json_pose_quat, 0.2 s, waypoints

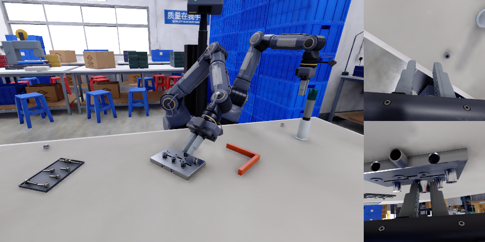R 541 -232 47, 40 -68 -61, 86 51 -1, 15. L 332 401 172, 1 0 -100, 50 -86 1, 25. Base. Camera 1078 -380 369, -91 21 -36, 23 97 0
{"right": {"position": [0.541, -0.232, 0.047], "rotation": [0.381, 0.444, 0.781, -0.220], "gripper": 0.015}, "left": {"position": [0.332, 0.401, 0.172], "rotation": [0.003, 0.965, 0.261, 0.003], "gripper": 0.025}, "base": [0.000, 0.000, 0.000]}

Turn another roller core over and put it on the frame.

{"right": {"position": [0.542, -0.233, 0.038], "gripper": 0.009}, "left": {"rotation": [0.003, 0.965, 0.261, 0.004]}}
